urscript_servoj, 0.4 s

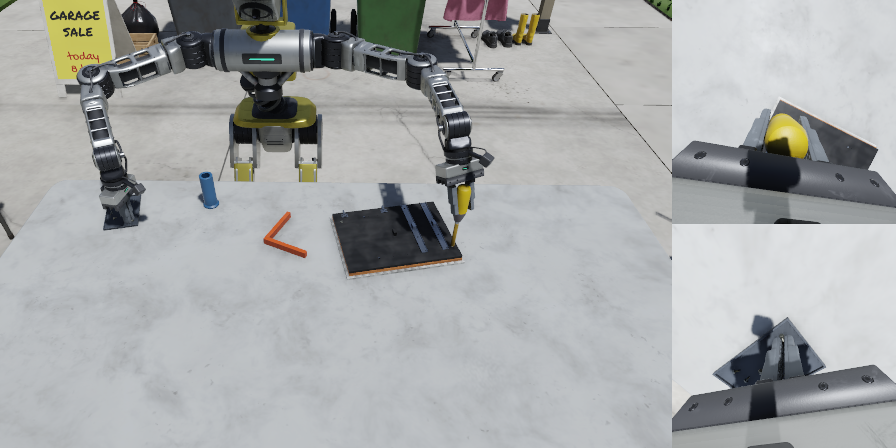R joints 78 62 -96 86 -94 73 -54, 460 -380 16, -1 0 -100, 98 -21 -1, 4. L joints 96 57 -100 52 -92 67 -159, 584 544 165, 35 16 -92, 43 -90 1, 37. Torso joints 352. Base. Camera 1570 228 978, -75 0 -66, -1 100 0
servoj([1.3647, 1.0790, -1.6841, 1.4938, -1.6493, 1.2716, -0.9356]) # right
rq_move(245) # right
servoj([1.6799, 1.0006, -1.7387, 0.9053, -1.6136, 1.1773, -2.7679]) # left
rq_move(169) # left
set_torso([0.352])
set_base([0.000, 0.000, 0.0000])

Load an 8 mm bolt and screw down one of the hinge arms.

servoj([1.3619, 1.0743, -1.6848, 1.4920, -1.6510, 1.2689, -0.9322]) # right
rq_move(255) # right
servoj([1.6703, 0.9881, -1.7400, 0.8844, -1.6068, 1.1806, -2.7780]) # left
rq_move(191) # left
